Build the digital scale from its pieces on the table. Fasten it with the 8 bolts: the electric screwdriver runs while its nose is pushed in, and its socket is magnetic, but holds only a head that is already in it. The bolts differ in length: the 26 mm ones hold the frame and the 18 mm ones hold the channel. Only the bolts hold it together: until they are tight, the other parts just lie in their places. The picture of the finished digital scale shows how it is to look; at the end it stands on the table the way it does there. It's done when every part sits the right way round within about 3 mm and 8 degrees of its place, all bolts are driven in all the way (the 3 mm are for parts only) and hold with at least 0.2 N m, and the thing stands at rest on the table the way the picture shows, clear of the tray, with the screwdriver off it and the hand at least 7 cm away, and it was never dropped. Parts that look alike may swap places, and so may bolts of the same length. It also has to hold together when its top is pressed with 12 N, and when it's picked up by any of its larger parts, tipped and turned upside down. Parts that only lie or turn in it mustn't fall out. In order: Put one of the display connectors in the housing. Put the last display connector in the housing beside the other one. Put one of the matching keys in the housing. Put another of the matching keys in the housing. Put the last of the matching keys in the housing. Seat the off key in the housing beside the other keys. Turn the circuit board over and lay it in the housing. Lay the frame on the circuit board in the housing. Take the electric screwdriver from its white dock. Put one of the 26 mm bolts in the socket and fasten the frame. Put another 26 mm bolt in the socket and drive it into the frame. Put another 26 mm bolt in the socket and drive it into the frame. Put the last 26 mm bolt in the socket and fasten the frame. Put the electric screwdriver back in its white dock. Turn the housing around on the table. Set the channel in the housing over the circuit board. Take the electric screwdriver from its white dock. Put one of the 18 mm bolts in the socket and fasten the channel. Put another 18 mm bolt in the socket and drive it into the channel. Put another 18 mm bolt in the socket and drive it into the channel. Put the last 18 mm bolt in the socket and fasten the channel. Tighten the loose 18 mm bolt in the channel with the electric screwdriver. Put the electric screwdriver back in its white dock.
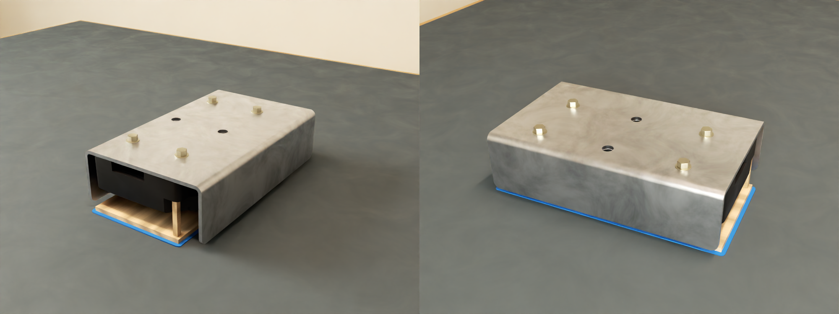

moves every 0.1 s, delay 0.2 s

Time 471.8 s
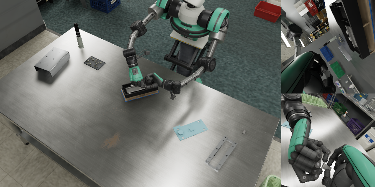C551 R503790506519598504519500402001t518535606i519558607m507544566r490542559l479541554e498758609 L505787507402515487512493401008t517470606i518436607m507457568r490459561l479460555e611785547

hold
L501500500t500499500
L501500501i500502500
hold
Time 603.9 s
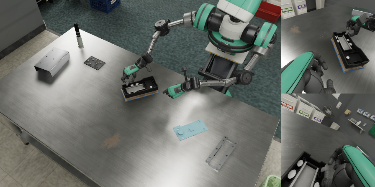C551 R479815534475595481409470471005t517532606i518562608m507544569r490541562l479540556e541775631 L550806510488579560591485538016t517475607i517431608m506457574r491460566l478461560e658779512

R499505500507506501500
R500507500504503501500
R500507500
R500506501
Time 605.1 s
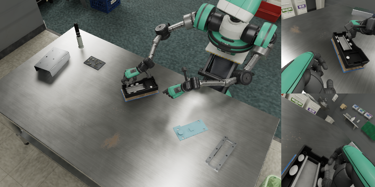C551 R479820535472596494407471477005t517532606i518562608m507544569r490541562l479540556e542778625 L549806510488579560591485538016t517475607i517431608m506457574r491460566l478461560e658779512

R499500500503500492500
R498501499503500491500
R498501499503499491500
R498501499502499492500
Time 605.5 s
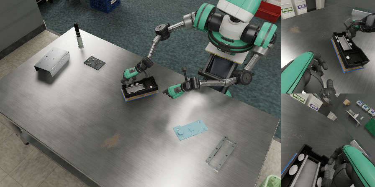C551 R478820535481598497405481476005t517532606i518562608m507544569r490541562l479540556e542777622 L549806510488579560591485538016t517475607i517431608m506457574r491460566l478461560e658779512

R498501498502500493500
R498501499502500494500
R498501499501500496500
R498501500501500498500
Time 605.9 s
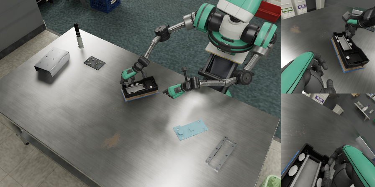C551 R478821534493600501403493475005t517532606i518562608m507544569r490541562l479540556e542776618 L549806510488579560591485538016t517475607i517431608m506457574r491460566l478461560e658779512

R499501501501500499500
hold
hold
hold
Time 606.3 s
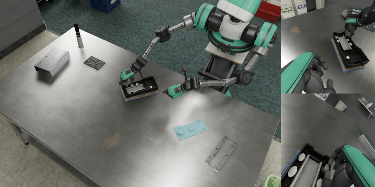C551 R477822534496600502403497475006t517532606i518562608m507544569r490541562l479540556e542776616 L550806510488579560591485538016t517475607i517431608m506457574r491460566l478461560e658779512

hold
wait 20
Rt501501500
hold
hold
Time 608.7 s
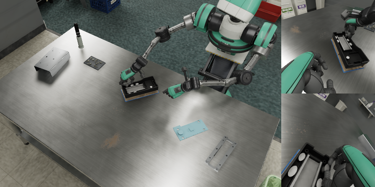C551 R477822534496600502403497475006t517532606i518562608m507544569r490541562l479540556e542776616 L550806510488579560591485538016t517475607i517431608m506457574r491460566l478461560e658779512

Rt500502499
hold
hold
hold
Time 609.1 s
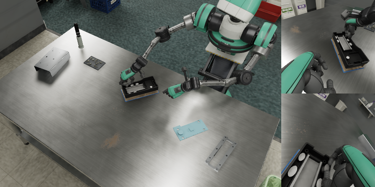C551 R477822534496600502403497475006t518532607i518562608m507544569r490541562l479540556e542776616 L550806510488579560591485538016t517475607i517431608m506457574r491460566l478461560e658779512

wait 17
Rt500500499i500500499m500500502r500499501l500499501
Rt500497501i500503500r500500502l500499502
Rt499494501i499506500m500500502l500499503
Rm500500502r500500502l500500502
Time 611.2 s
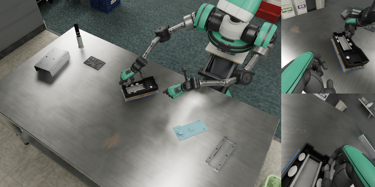C551 R477822534496600502403497475007t518531606i518562607m507543571r490541563l479539557e542776616 L550806510488579560591485538016t517475607i517431608m506457574r491460566l478461560e658779512

Rt500496500i499505500m500500503
Rt500498499r500499502
hold
Ri500501501
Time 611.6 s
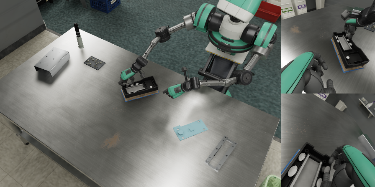C551 R477822534496600502403497475016t517525607i517568607m507543574r490540565l479539559e542776616 L550806510488579560591485538016t517475607i517431608m506457574r491460566l478461560e658779512

R500500500
hold
Rt501501500
hold
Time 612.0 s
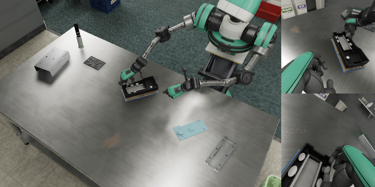C551 R477822534496600502403497475016t517525606i517568607m507544574r490540566l479539559e542776616 L550806510488579560591485538016t517475607i517431608m506457574r491460566l478461560e658779512

hold
Rt500501500i500500501
Rt499495501i499505501
Ri499506501
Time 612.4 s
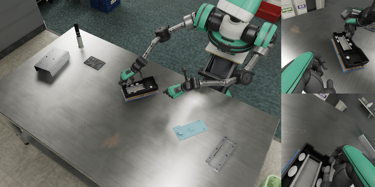C551 R477822534496600502403497475015t518526606i517568608m507544574r490540566l479539559e542776616 L550806510488579560591485538016t517475607i517431608m506457574r491460566l478461560e658779512

Rt499495500i499507501
Rt499497499
Rt500499499
Rt500501500
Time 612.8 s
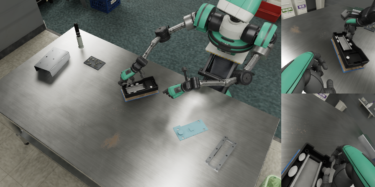C551 R477822534496600502403497475024t516520607i516574608m507544574r490540566l479539559e542776616 L550806510488579560591485538016t517475607i517431608m506457574r491460566l478461560e658779512

Ri499502500
hold
Ri499501500
hold
Ri499500501
hold
Ri500499501
R500497500
R500492499i500499501
R500485499i500499500
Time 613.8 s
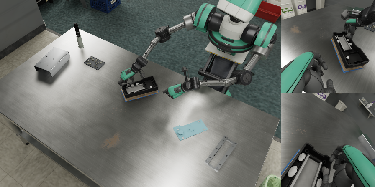C551 R477821534496600502403497475023t516521607i516574608m507544574r490540566l479539559e542776616 L550806510488579560591485538016t517475607i517431608m506457574r491460566l478461560e658779512

R501480500
R501479500i500499499
R500481500
R500488500
